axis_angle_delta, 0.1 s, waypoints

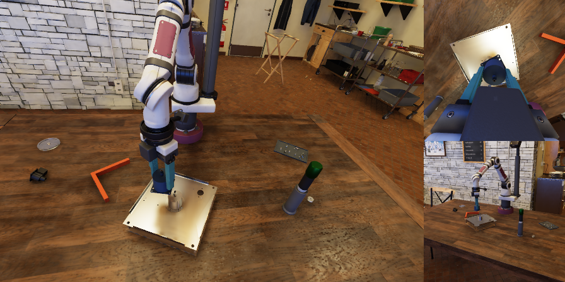R 411 -91 922, 1 1 -100, -75 -67 -2, 47. Camera 755 -66 1329, -75 20 -62, 17 98 11

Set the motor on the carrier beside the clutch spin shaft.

position: -2.2 -2.6 -5.5; rotation: -0.06 0.02 -1.00 11.3; gripper: 3.7
